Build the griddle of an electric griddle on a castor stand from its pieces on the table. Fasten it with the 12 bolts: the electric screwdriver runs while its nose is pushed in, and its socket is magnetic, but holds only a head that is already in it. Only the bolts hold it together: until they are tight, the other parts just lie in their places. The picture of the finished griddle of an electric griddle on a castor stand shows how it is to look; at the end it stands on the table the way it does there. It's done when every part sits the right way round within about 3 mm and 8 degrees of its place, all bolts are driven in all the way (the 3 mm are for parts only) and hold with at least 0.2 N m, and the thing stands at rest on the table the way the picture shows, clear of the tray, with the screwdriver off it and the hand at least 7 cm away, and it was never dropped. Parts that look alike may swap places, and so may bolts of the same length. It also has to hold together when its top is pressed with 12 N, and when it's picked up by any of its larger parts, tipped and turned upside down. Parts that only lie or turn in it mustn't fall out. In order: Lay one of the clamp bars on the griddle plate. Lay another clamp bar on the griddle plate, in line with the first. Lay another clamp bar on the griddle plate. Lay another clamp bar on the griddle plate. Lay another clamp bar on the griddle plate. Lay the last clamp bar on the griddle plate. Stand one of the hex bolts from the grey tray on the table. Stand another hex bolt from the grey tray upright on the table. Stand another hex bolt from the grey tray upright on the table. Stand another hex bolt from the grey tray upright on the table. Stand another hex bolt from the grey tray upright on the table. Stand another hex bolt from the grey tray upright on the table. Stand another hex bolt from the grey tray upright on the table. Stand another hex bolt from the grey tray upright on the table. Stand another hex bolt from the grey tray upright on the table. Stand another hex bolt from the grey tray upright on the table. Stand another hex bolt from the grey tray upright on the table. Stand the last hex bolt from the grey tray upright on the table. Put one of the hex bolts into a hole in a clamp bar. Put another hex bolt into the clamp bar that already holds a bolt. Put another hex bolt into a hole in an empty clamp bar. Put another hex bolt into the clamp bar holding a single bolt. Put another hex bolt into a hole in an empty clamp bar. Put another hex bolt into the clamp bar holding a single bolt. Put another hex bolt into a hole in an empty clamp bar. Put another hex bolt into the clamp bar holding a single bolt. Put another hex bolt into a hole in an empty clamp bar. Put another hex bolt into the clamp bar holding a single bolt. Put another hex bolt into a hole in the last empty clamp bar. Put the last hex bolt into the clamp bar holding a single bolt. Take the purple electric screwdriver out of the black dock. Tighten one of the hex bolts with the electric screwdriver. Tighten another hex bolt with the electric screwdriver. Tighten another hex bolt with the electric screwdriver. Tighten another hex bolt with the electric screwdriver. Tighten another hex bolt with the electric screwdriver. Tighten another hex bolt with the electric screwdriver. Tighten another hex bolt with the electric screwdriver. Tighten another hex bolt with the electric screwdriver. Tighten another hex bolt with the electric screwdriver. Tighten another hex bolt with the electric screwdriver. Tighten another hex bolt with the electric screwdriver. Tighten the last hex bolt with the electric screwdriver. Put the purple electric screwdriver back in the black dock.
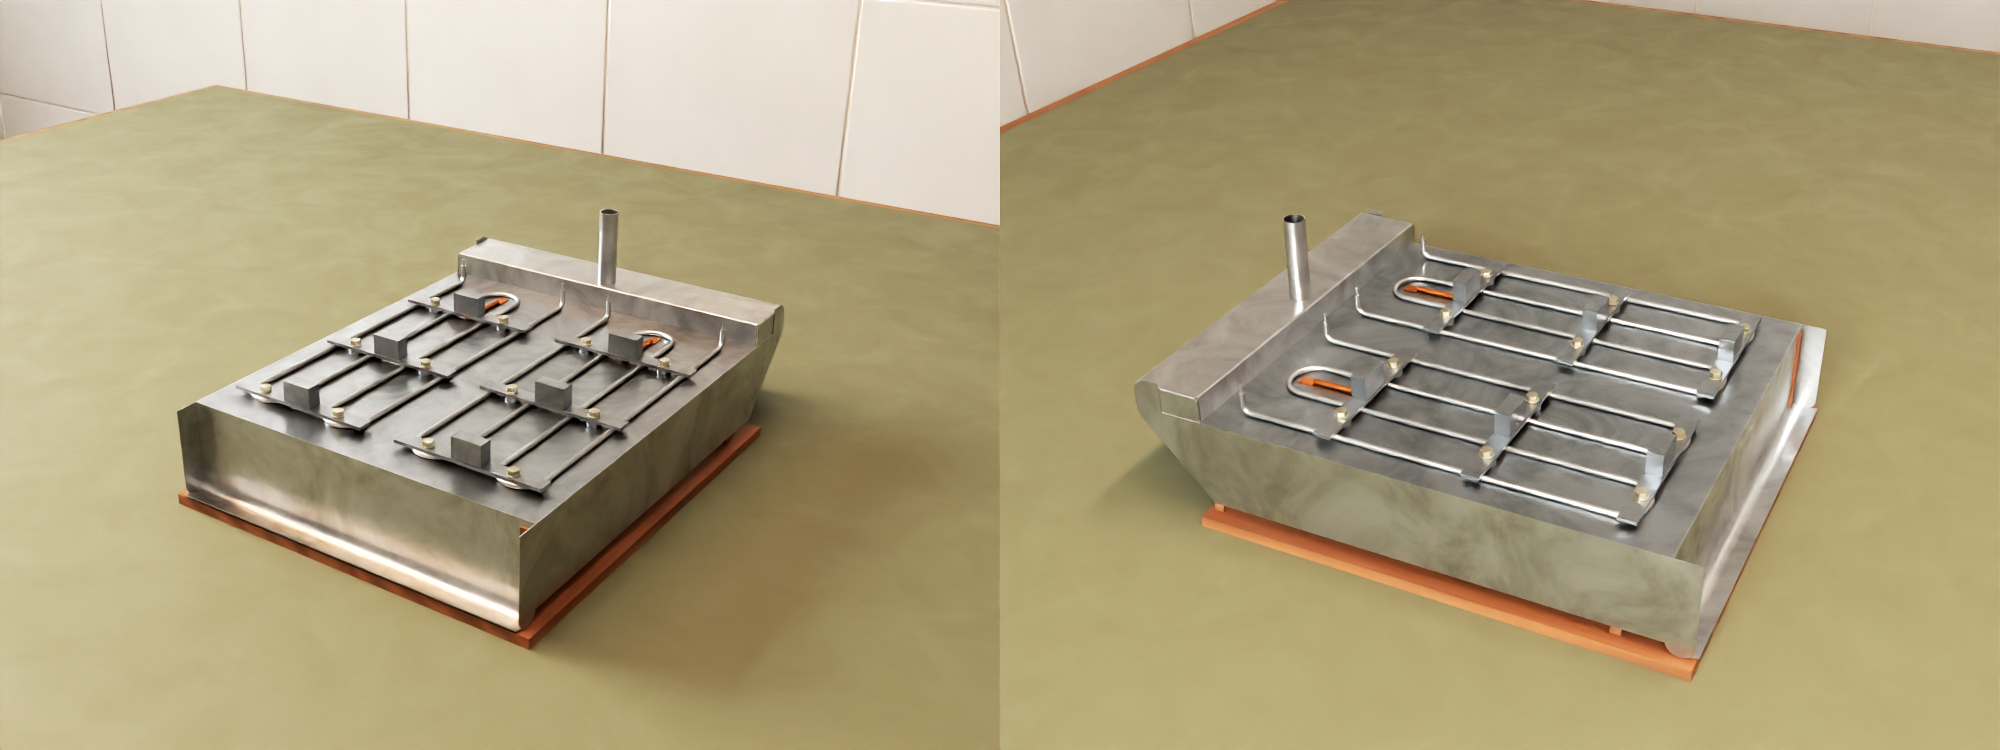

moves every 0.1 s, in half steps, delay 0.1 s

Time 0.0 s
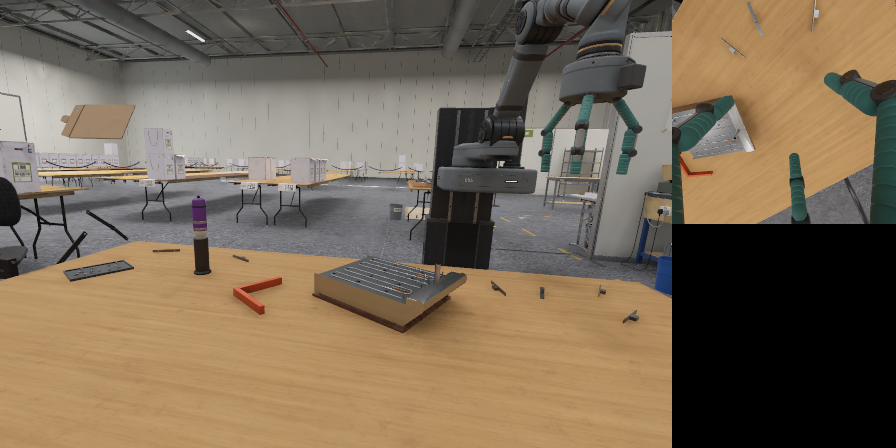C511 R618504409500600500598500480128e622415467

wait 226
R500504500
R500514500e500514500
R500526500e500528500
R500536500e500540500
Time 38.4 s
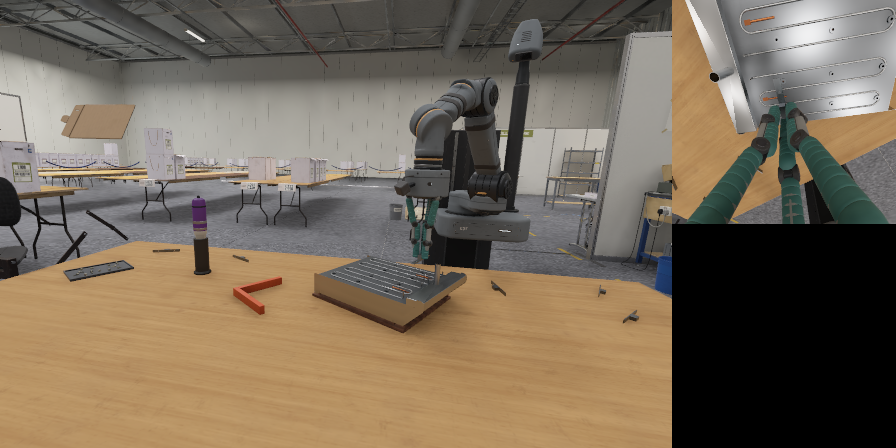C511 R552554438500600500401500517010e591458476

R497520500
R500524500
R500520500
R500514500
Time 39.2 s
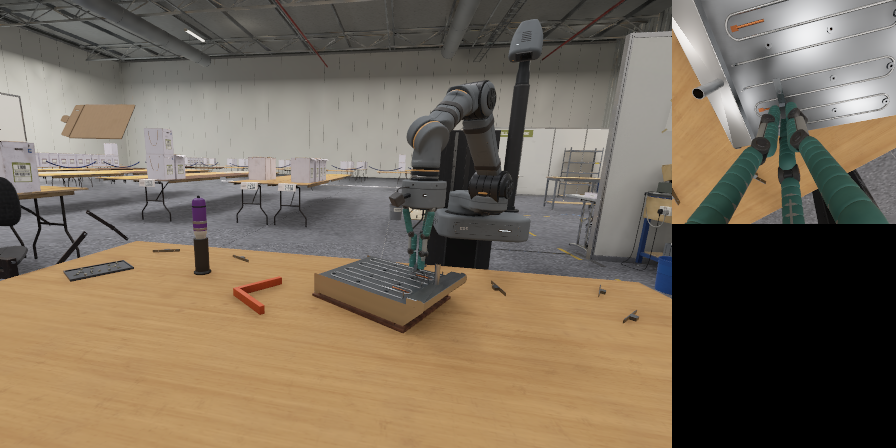C511 R551560438500600499402500520010e590460475

hold
hold
hold
R500500500501500498500
hold
R500500500
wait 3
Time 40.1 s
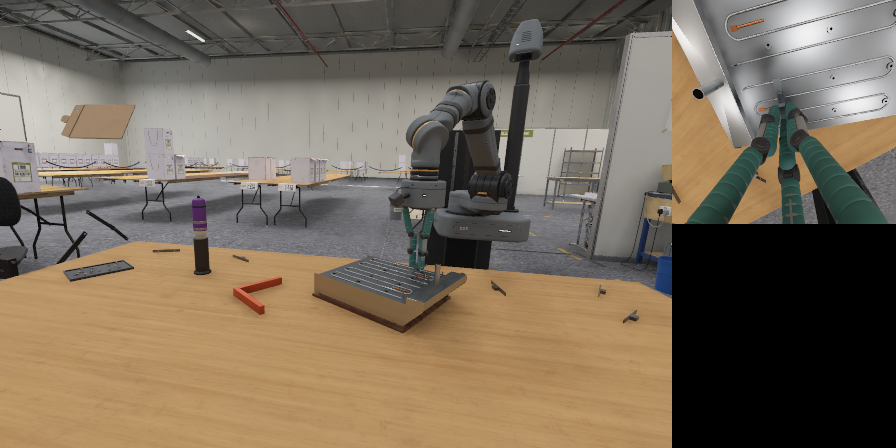C511 R551560438501600500402501520010e589460474

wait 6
R500504500
R503506500502500501500
R503508500
R502508501
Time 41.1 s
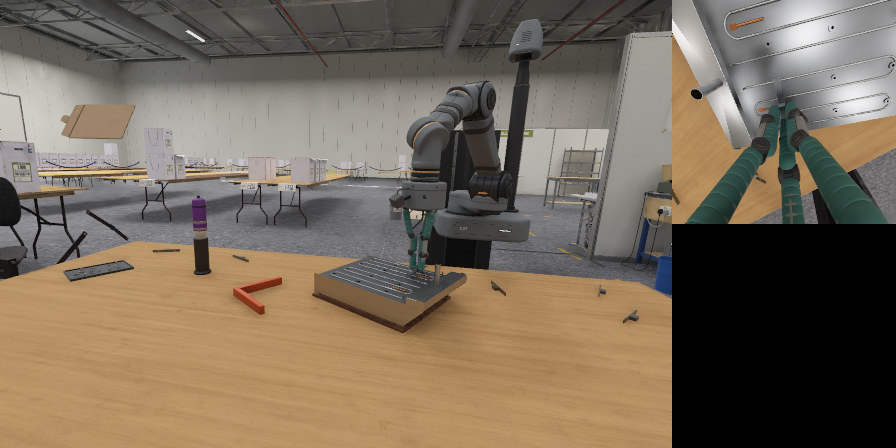C511 R552561438500600501402500520010e590460474

R500508500
R498506499
R500506500
hold
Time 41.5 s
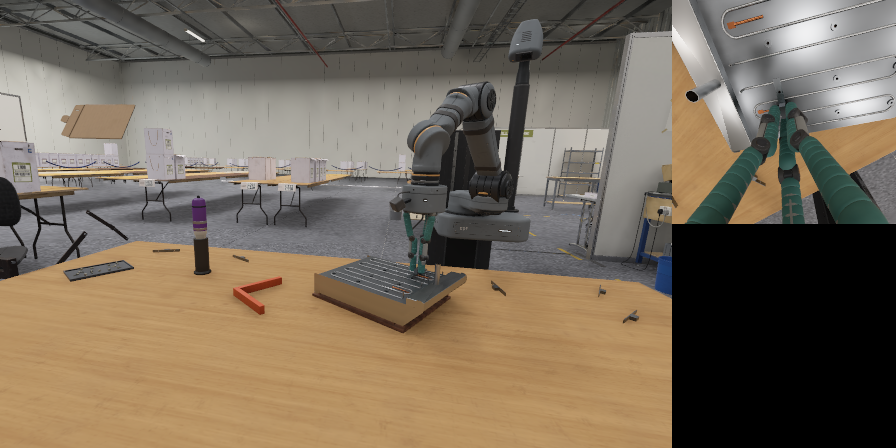C511 R552563438500600501402500520010e589461473

hold
hold
R498500499501500498500
hold
R500500500
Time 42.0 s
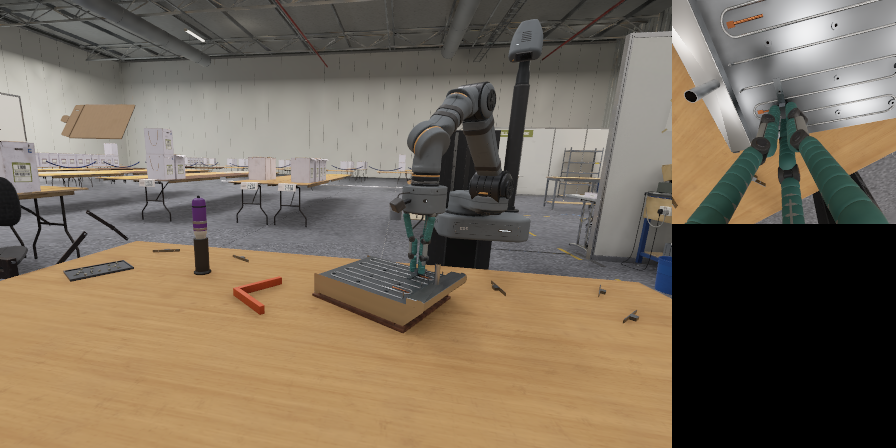C511 R552563438500600501402500520010e589461473

hold
hold
hold
hold
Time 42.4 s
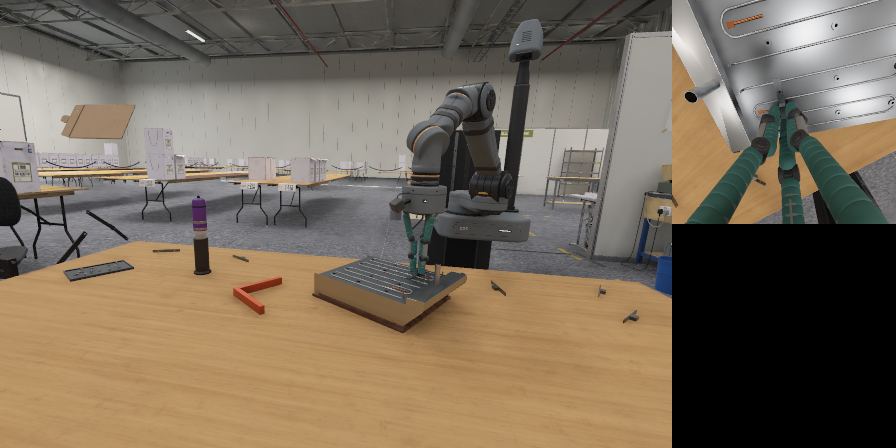C511 R552563438501600501402500520010e589461473

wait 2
R500502500
R500504500
R500506500e503508500
R500506500
R500500500500500500500
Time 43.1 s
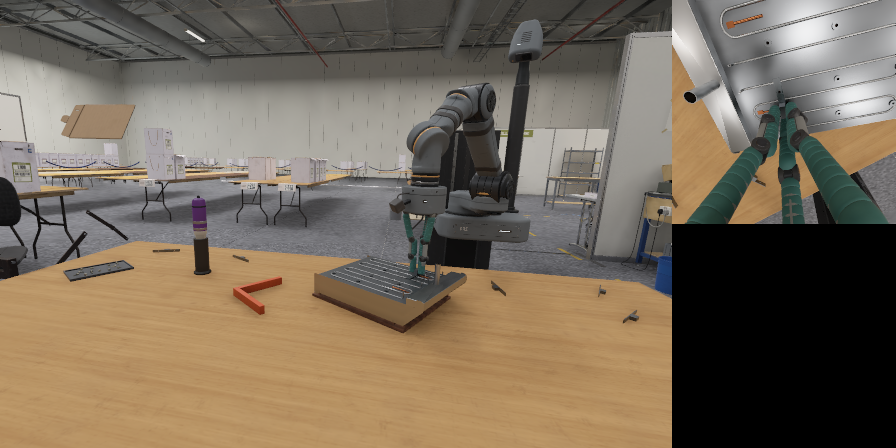C511 R552563438500600501402500520010e589462473

hold
hold
hold
hold
R500500500500500500515
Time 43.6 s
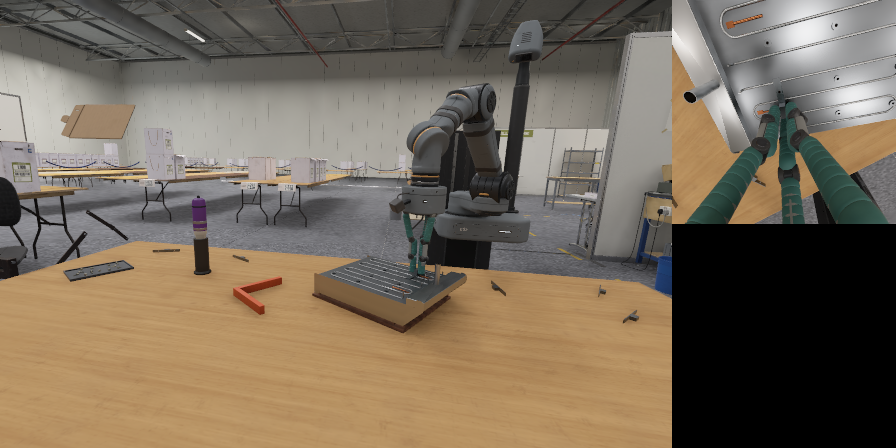C511 R552563438500600501402500520010e589462473

R500500500500500500512
hold
hold
hold
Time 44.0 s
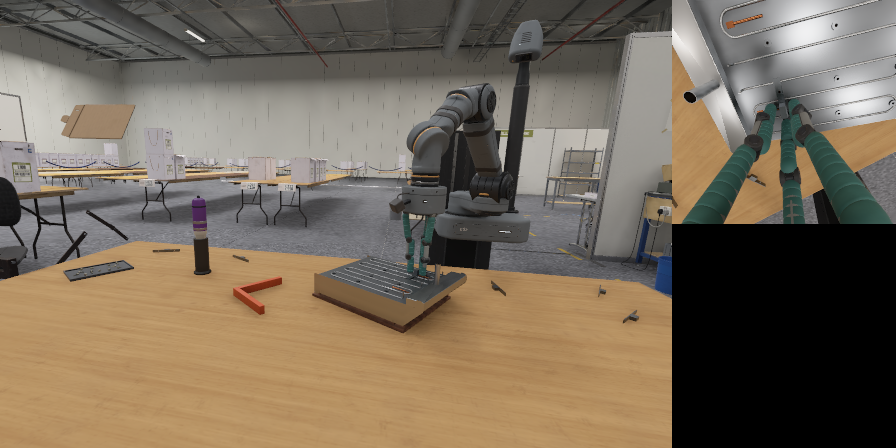C511 R552563438500600501402500520022e590462473

R500496500
R500490500500500500540
R500484500
R500478500
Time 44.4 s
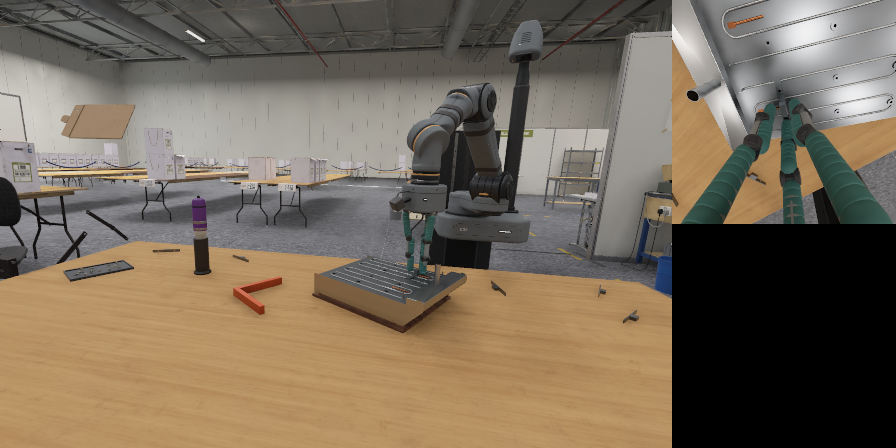C511 R552562438500600501402500520027e590462474

R500474500
R498472499
R498478499
R500486500
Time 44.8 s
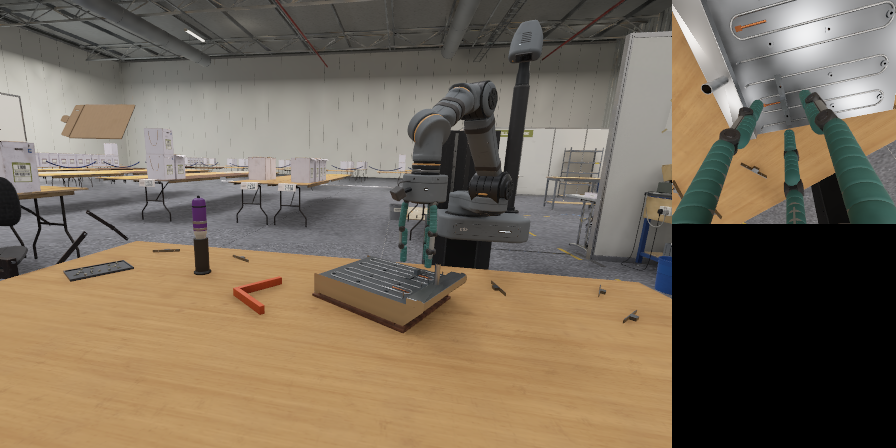C511 R552556438500600500402500520062e591460475

hold
hold
hold
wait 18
R504500501
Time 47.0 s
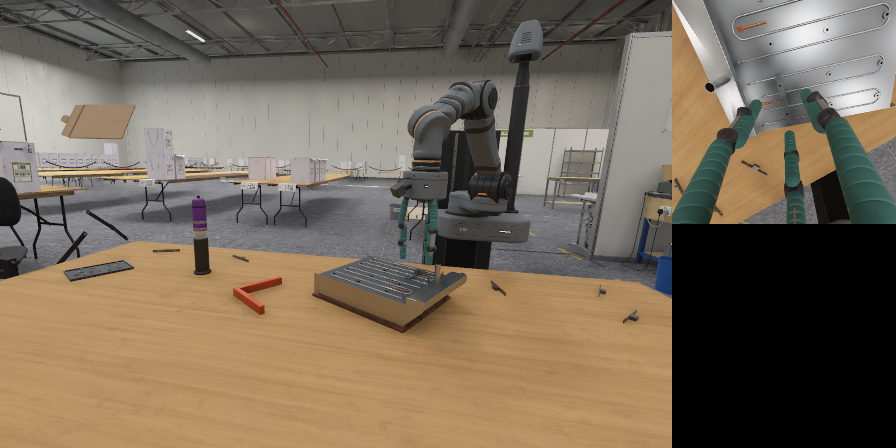C511 R552555438500600501402500520062e591459475

R510500503
R522500507500498500500
R539498514500496500500
R556498519500496500500
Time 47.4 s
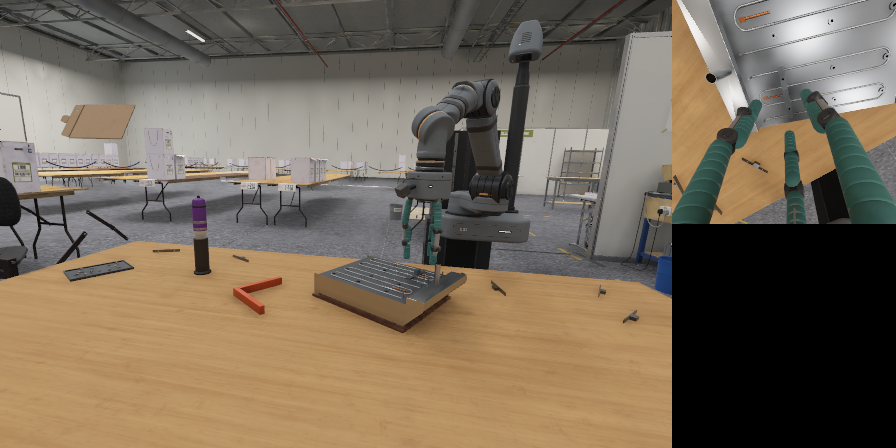C511 R557555440501600500402500519062e595458477

R575498524500496500500
R588500526500494500500
R592500527500492500500
R593500530503492500500
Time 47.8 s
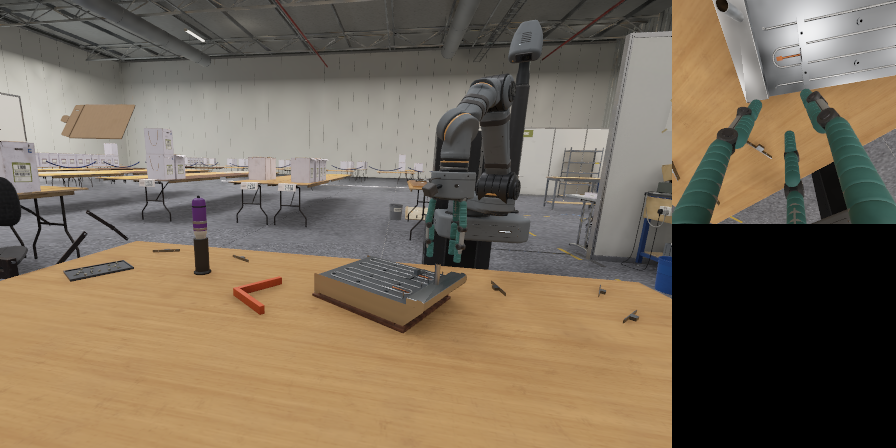C511 R575555445500600499401500514062e610452484

R593500530503494500500
R591500528501494498500
R588502526501494498500
R578506523501494498500
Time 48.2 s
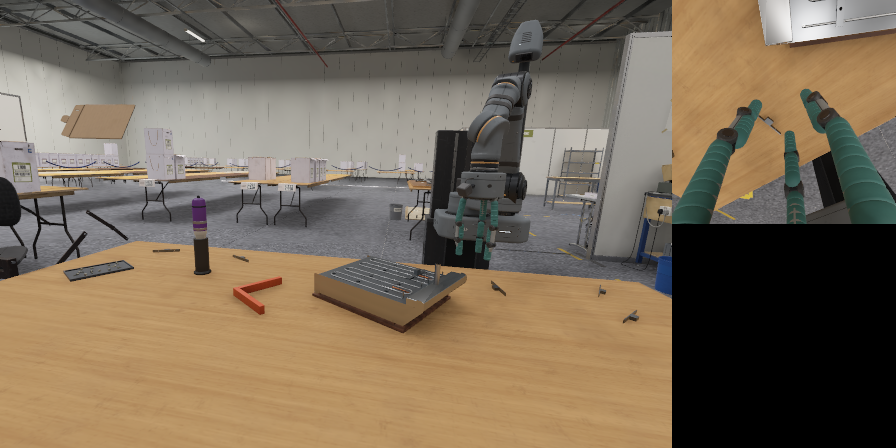C511 R595555452500600500400500509062e624449492

R561514518501494498500
R544524515
R527538510
R514544505
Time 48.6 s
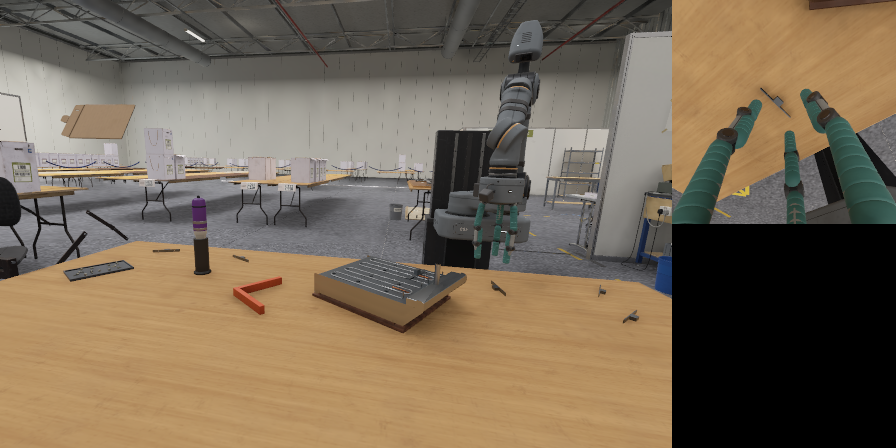C511 R605560455500600500400500507062e629449493

R504544501500498500500
R500538500
R500528500500500500500
R500520500
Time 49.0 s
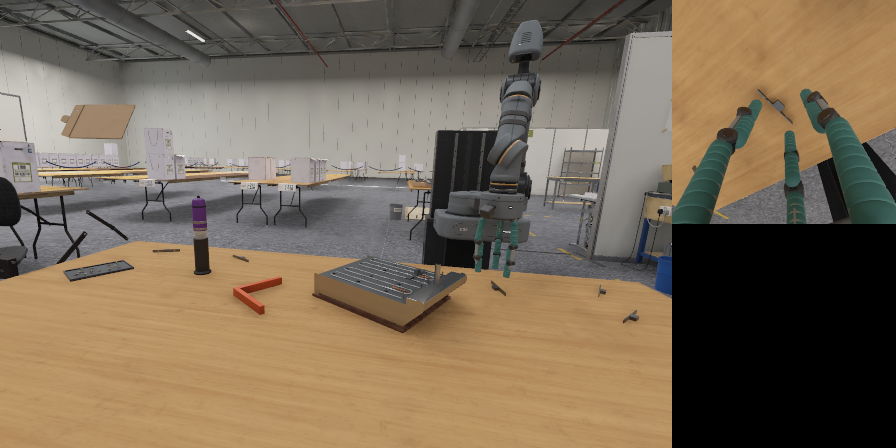C511 R606569455500600500400500506062e626451488

R500512500
R500506500
hold
hold
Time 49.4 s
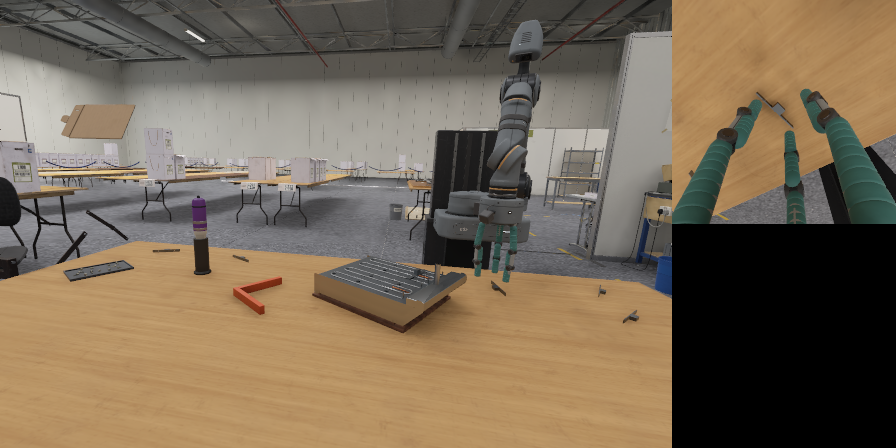C511 R606571455500600500400500506062e626451486

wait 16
R500502500500500500467
R500508500
R497514500500500497500
R494520501501500496500e476502479
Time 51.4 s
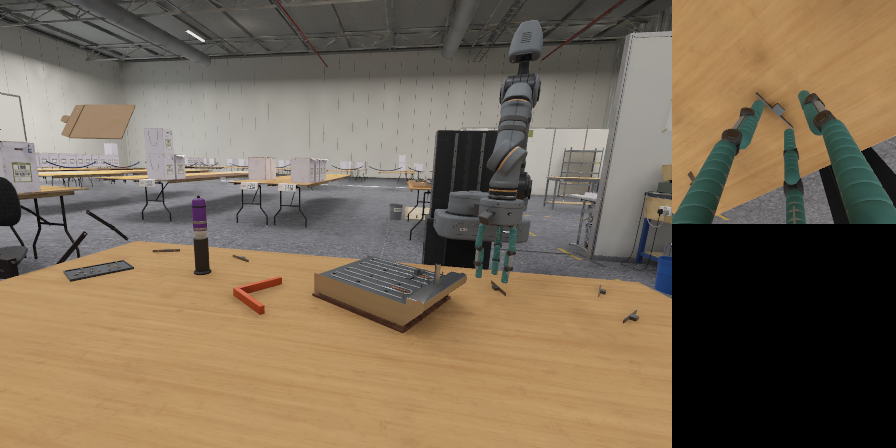C511 R606572455500600500400500506051e625452486

R494522501501500496500
R497520500
R500516503
R502514501
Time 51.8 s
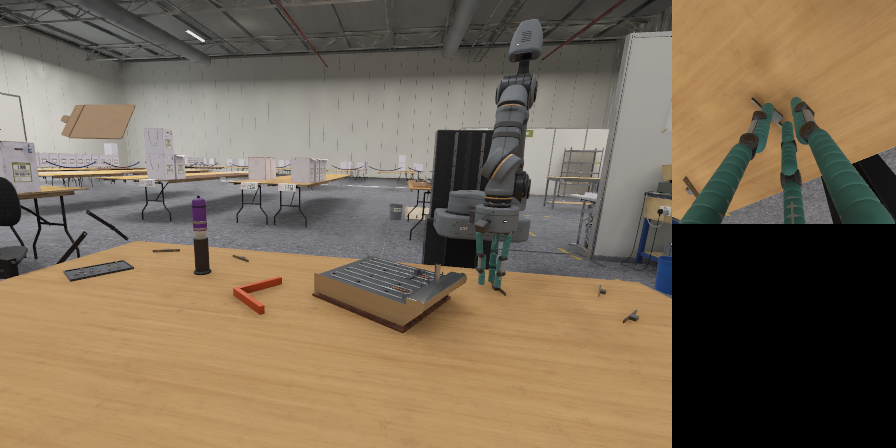C511 R605577455503600501400503506029e620453481

R500514500e500510493
R501510498
R506504499
hold
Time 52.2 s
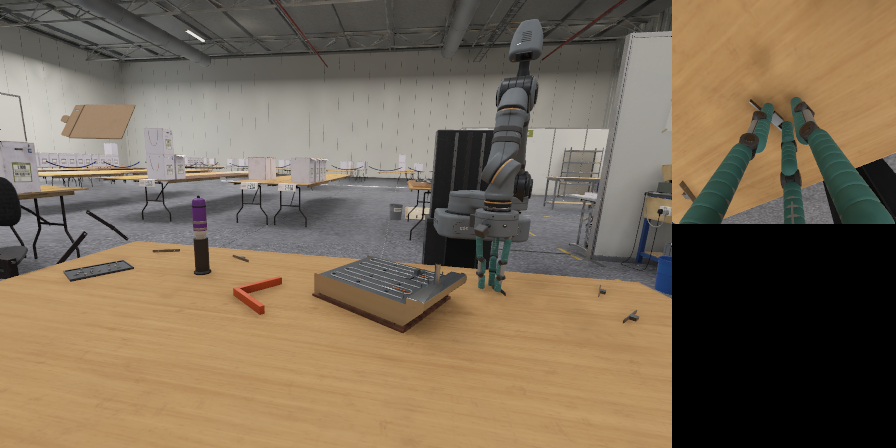C511 R605579455503600501400503506029e620455480

R503500500
hold
hold
hold
hold
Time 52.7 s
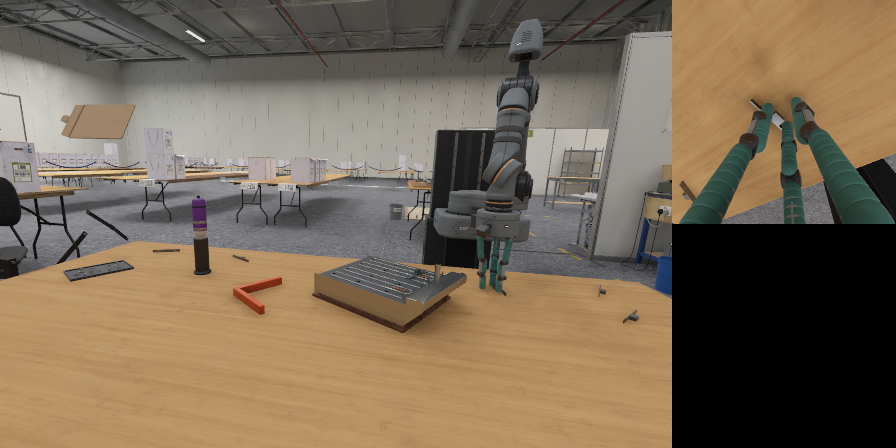C511 R606579455503600501400503506029e621455480

hold
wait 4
R500500500500500500491
hold
hold
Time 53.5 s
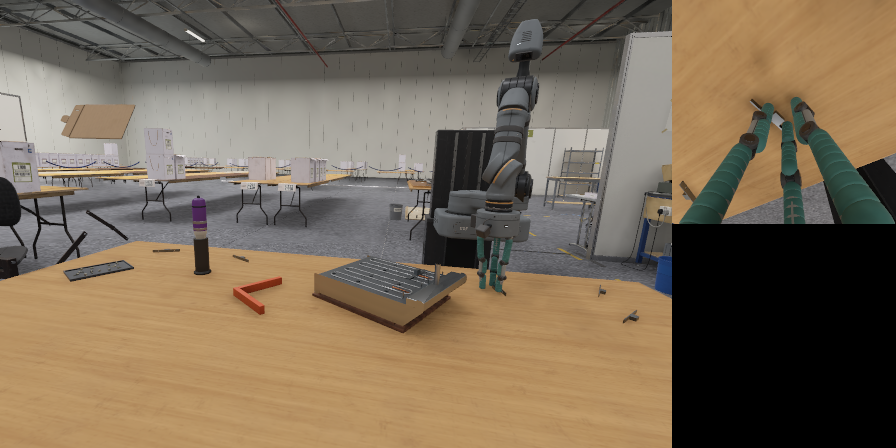C511 R606579455503600501400503506024e621455480

hold
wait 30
R500500500500500500493
R500498500
R500494500
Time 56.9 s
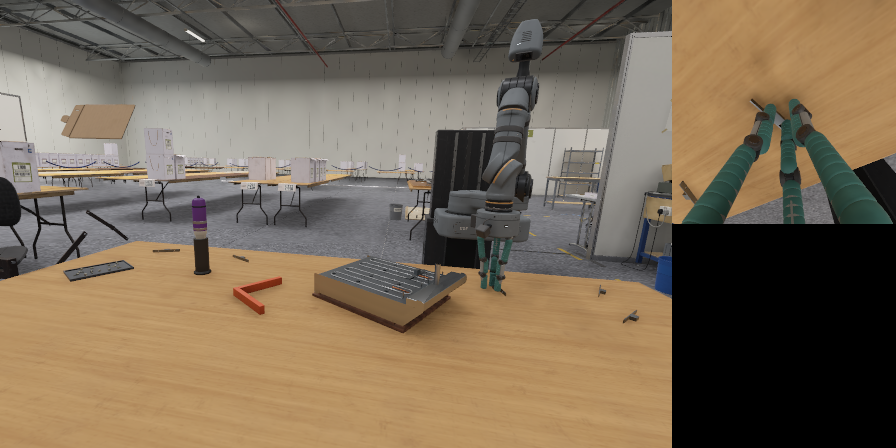C511 R606579455503600501400503506022e621455480

R500486500500500500504
R500480500
R499472502
R497464500
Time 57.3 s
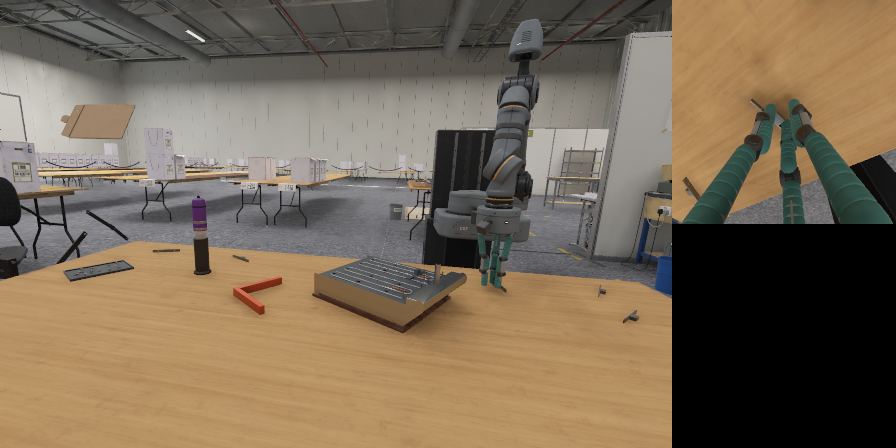C511 R606575455503600500400503506021e623453483

R494468505497496500500
R487478510493492500500
R476488515489486502500
R467496520485482504500e497494530
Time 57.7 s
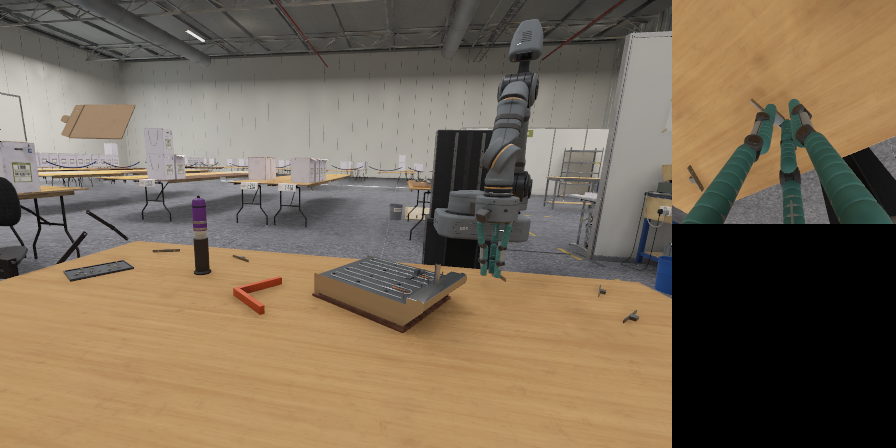C511 R604570456502600497400503503021e624450488

R458500526484478505500
R453498530480474507500e495500534
R447500530478472509500
R449500534479472514500e491508536
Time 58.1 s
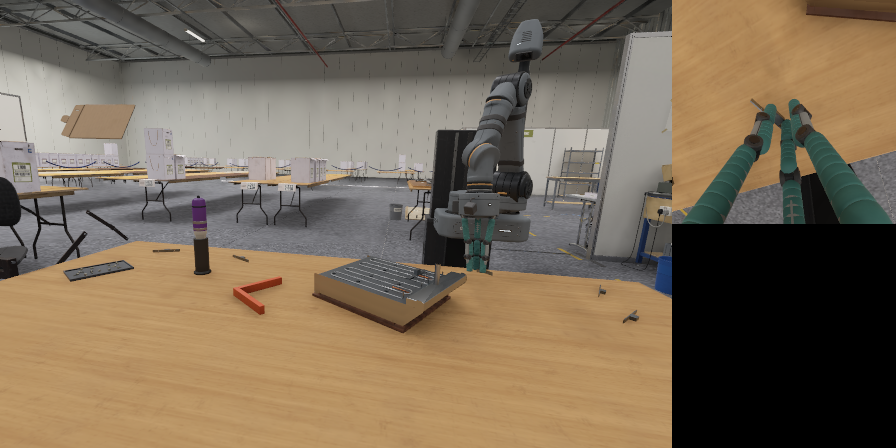C511 R594569462501598481401498484021e622449497

R448502533479472514500e492514541
R449500532479472514500
R448500533480472517500
R446500532481474518500
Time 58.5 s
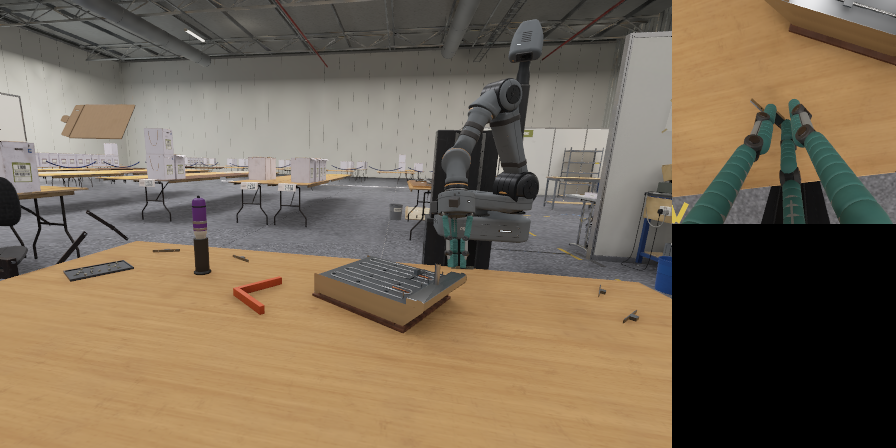C511 R584569468497594467406486468021e619452504

R446500529481474518500
R446500529481474518500e449518534
R447502530480476520500e442518531
R447502530479476522500e440520533
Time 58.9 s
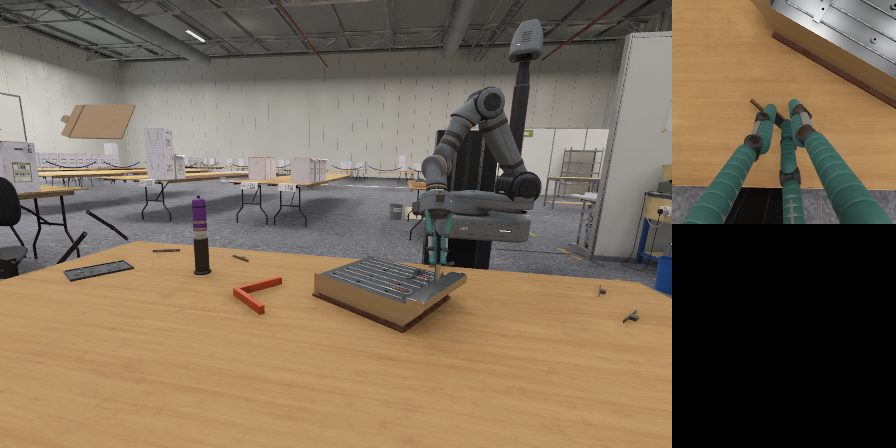C511 R571569476492586450419465453021e607457514

R450502530479476522500
R450500530480476523500e437528540
R450500530482478524500e432528541
R446502529482480524500e431532546
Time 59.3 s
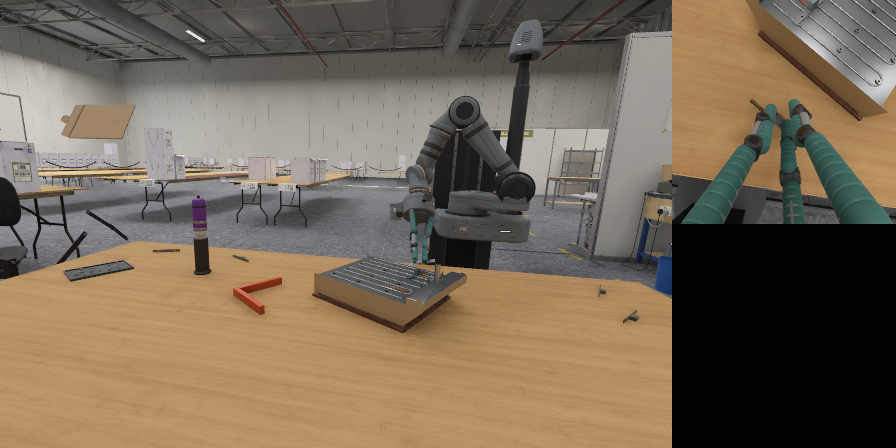C511 R561569482489577437433447447021e597461520

R447504530482480524500e431538548
R449504532481480526500e434542551
R448502529480482527500e436544552
R448502529481484528500e438544553
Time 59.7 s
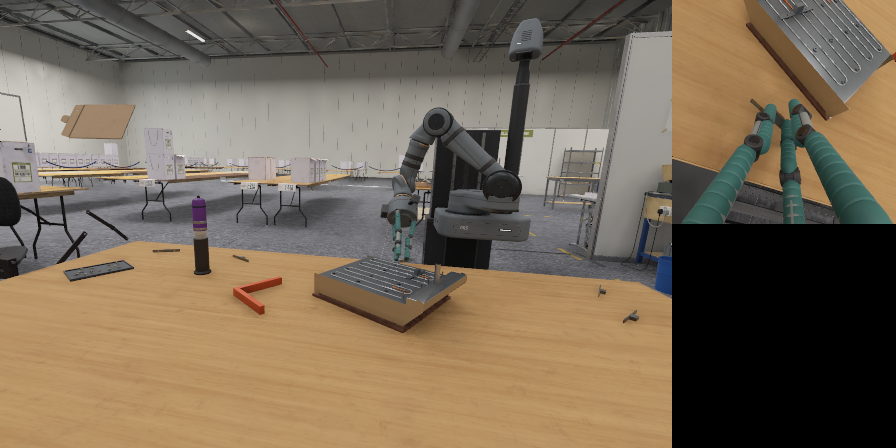C511 R548570490486563424456427448021e579472534

R448502529481486528500e440544553
R450502530481486528500e440546553
R454500528485488526500e447542548
R460500523486490522500
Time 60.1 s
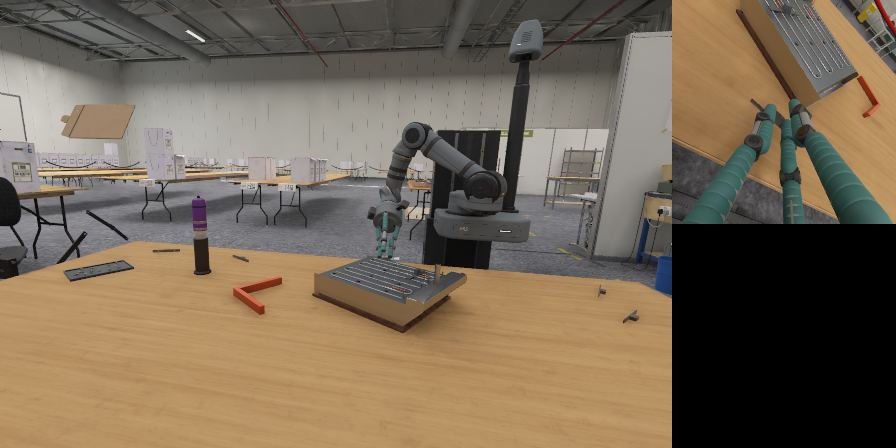C511 R538570495484550415476414454021e569479542

R471504516490494517500
R482510511493498512500
R490516507497500508500
R496520502
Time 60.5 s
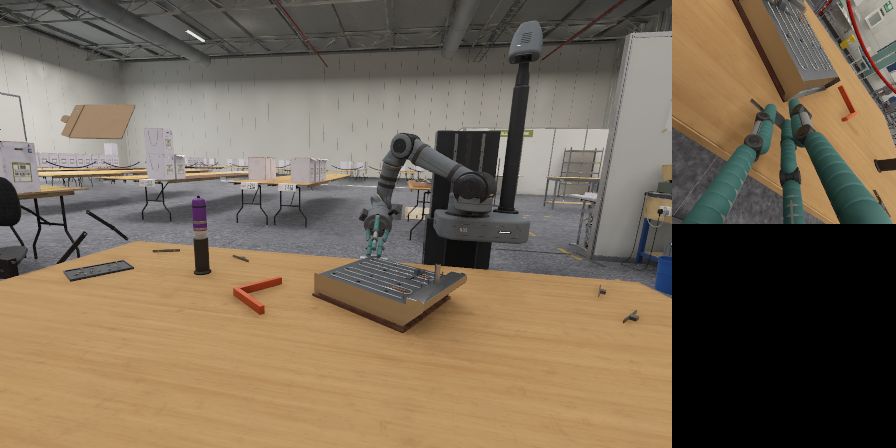C511 R531571499482541410491409460021e562487549

R497520500
R500518500
R500514500
R500508500
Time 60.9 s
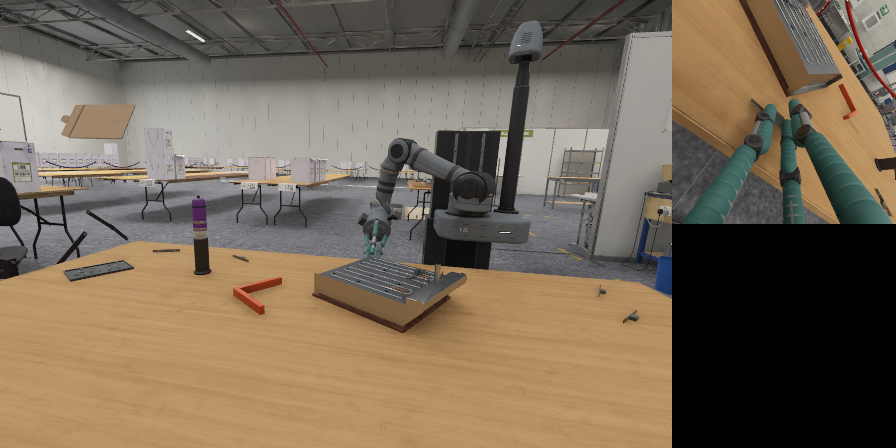C511 R531576499482540410492408461021e560492551

R500504500
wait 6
R500500500500500500515
R500500500500500500509
hold
hold
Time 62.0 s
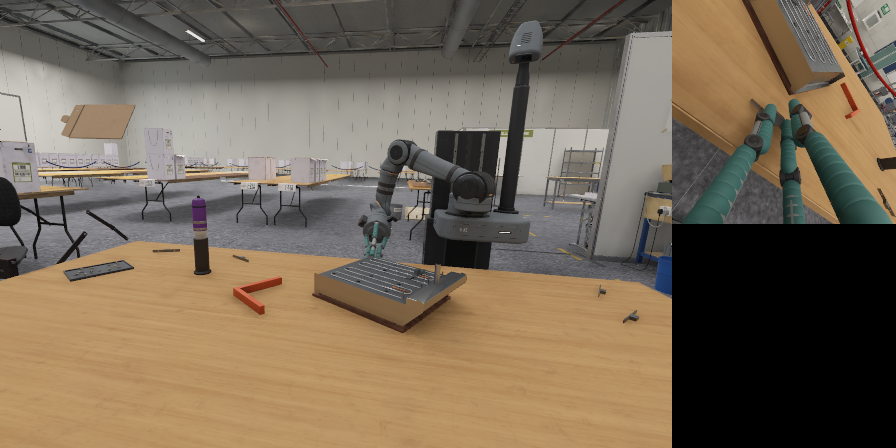C511 R531576499482540410492408460021e560492551

hold
hold
hold
hold
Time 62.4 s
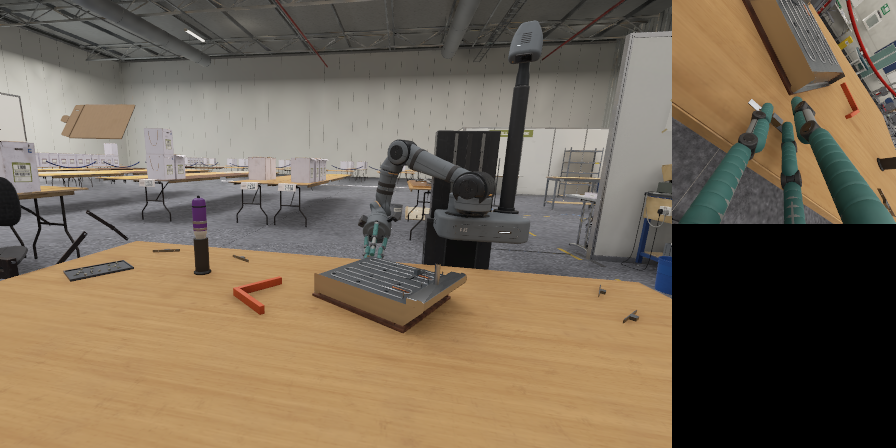C511 R531576499482540410492408460030e560492551

R500498500
R500492500
R502486501
R502482501503498500500
R500482500507498500500
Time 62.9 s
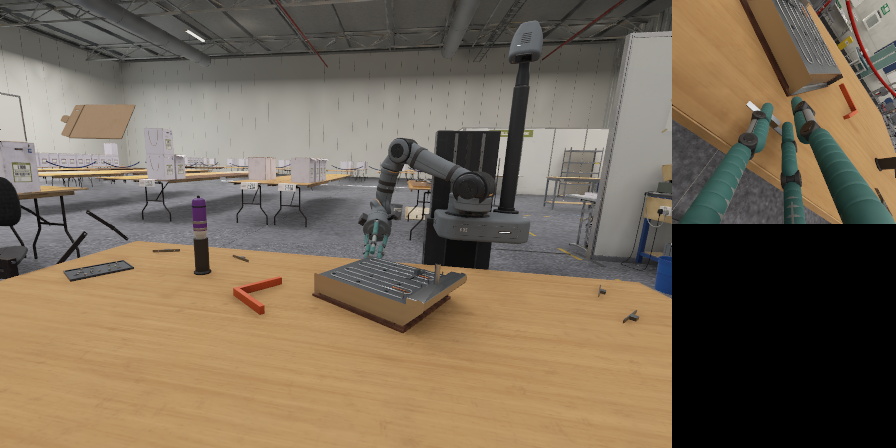C511 R531574500482541411492409460030e561489550

R500488500513498502500
R500494500519496504500
R498496499524494505500
R498496499528492506531
